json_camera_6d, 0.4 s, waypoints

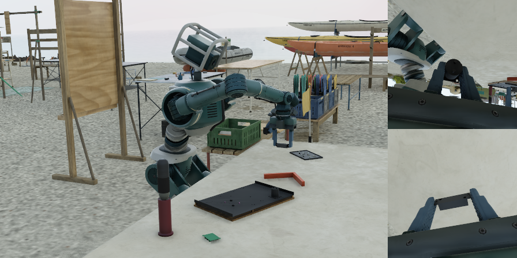R 400 67 2210, 3 98 20, 86 8 -50, 62. L 379 5 2495, -62 75 -24, 51 16 -84, 26. Base. Camera 1379, -3 -98 -20
{"right": {"position": [0.400, 0.067, 2.210], "rotation": [0.504, -0.186, 0.843, 0.863, 0.079, -0.498], "gripper": 0.062}, "left": {"position": [0.379, 0.005, 2.495], "rotation": [0.592, 0.645, 0.484, 0.515, 0.159, -0.842], "gripper": 0.026}, "base": [0.000, 0.000, 0.000]}

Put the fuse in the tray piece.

{"right": {"position": [0.400, 0.067, 2.210], "rotation": [0.504, -0.186, 0.843, 0.863, 0.079, -0.498], "gripper": 0.052}, "left": {"position": [0.379, 0.005, 2.495], "rotation": [0.591, 0.646, 0.483, 0.514, 0.159, -0.843], "gripper": 0.000}, "base": [-0.001, -0.009, 0.000]}
